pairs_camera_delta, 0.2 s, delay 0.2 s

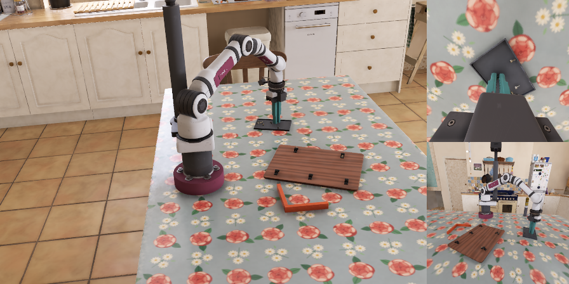R 266 -92 1889, 7 88 47, -81 32 -49, 6. Camera 819, -7 -89 -46

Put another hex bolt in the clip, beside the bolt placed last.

position x=-1 y=-4 z=-2 rotation rx=-1.4 ry=-20.3 rz=-10.5 grip=-6
